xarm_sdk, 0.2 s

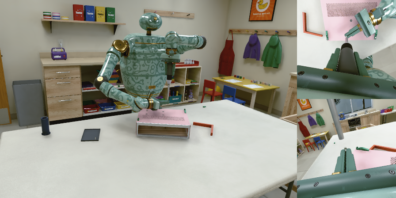R 447 -53 162, -3 100 -6, 100 3 0, 2. L 442 -44 347, 1 0 -100, -71 -70 -1, 33. Base. Camera 1581 -816 600, -84 46 -30, 47 88 4
right.set_servo_cartesian([446.6, -52.6, 162.0, 176.8, -86.7, 95.0])
right.set_gripper_position(15)
left.set_servo_cartesian([441.6, -43.9, 347.2, -179.6, -0.7, -45.2])
left.set_gripper_position(253)
base.move(0.0, 0.0, 0.0)

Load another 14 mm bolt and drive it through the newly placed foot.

right.set_servo_cartesian([446.4, -52.6, 162.1, 176.7, -86.7, 95.0])
right.set_gripper_position(29)
left.set_servo_cartesian([442.4, -43.4, 346.2, -179.6, -0.7, -45.2])
left.set_gripper_position(1)
base.move(0.0, 0.1, 0.0)
